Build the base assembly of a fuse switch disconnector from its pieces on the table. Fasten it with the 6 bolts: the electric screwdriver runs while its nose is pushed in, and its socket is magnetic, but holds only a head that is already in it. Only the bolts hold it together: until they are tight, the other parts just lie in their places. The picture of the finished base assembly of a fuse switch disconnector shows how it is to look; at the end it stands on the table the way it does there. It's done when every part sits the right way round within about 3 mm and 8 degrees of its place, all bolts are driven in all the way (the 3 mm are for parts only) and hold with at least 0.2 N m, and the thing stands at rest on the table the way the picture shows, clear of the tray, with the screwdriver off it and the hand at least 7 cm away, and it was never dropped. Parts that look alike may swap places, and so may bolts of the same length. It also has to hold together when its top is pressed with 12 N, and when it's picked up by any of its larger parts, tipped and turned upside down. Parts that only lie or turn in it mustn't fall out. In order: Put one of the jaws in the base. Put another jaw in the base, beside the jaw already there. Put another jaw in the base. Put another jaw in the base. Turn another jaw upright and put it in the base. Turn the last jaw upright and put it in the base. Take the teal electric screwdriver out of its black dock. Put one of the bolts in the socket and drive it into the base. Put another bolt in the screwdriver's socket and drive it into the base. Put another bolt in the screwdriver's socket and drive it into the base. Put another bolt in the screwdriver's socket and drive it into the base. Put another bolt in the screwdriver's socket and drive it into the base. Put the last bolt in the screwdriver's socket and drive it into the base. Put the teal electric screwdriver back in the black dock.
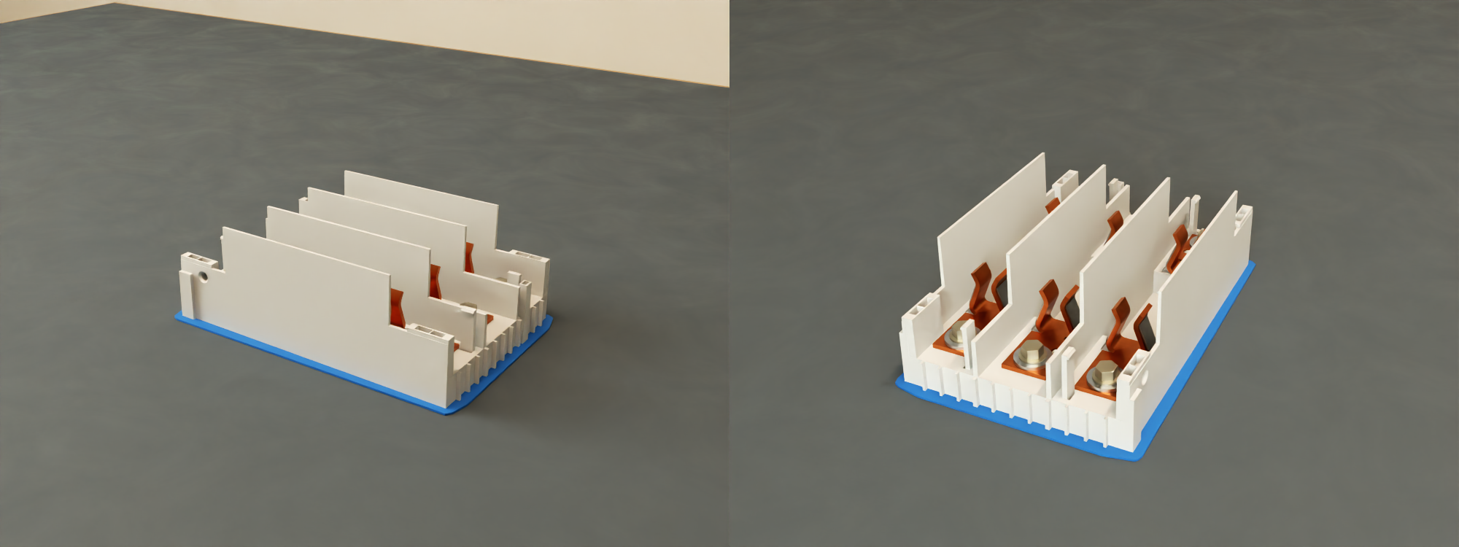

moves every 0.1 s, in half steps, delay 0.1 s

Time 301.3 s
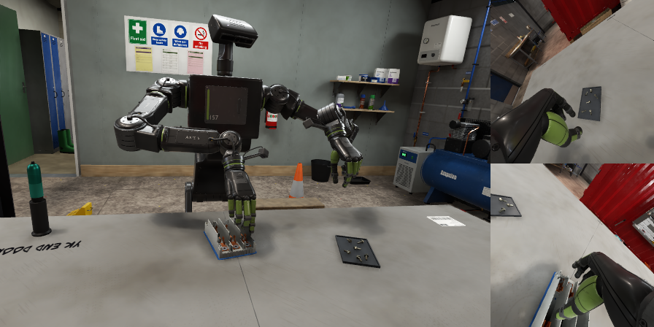C514 R503585434501600502535501407088t515492624i518601625m503589626r487575622l476562607e416533461 L577562463499600500456500590012t515472625i515435626m506456574r490460565l478461559e603534550

Rm501510499r501518498l499526494
Rr500506498
Rm500503500r500503499l500504498
hold
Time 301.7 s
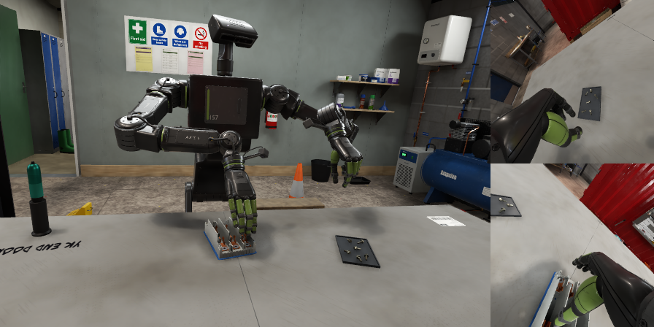C514 R503585434501600502535501407096t515488623i521605624m504606625r487605622l473599605e416533461 L577562463499600500456500590012t515472625i515435626m506456574r490460565l478461559e603534550

R494490501
R486480503500502496500
R470468503499504492500
R451458504497504486500
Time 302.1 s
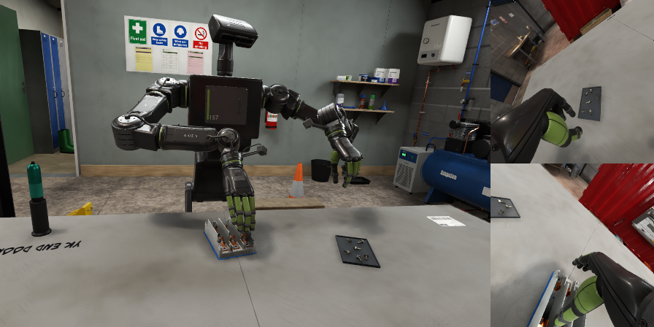C514 R502582434503600502535501406096t515488623i521605624m504607625r487607621l472604602e414532461 L577562463498600500456500590012t515472625i515435626m506456574r490460565l478461559e603534550

R429452506498506480500
R413450508496508476500
R405450509496508474500
R403450507497508472500e380478555
